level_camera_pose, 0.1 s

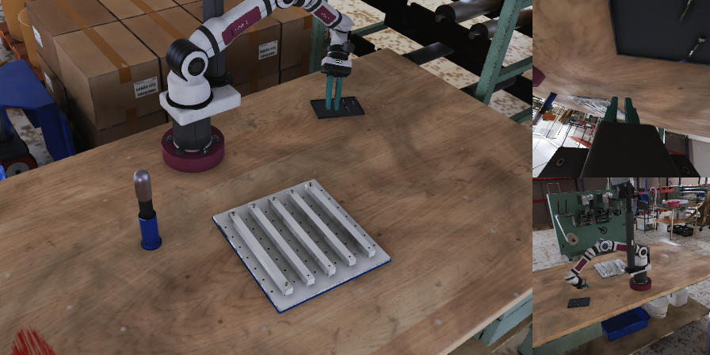R 215 895 1358, -10 68 -73, 98 19 5, 12. Camera 968, 2 65 76, 100 -3 0
R554724589490568427598519505012

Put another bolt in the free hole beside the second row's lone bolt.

R556726603498574433599512510012
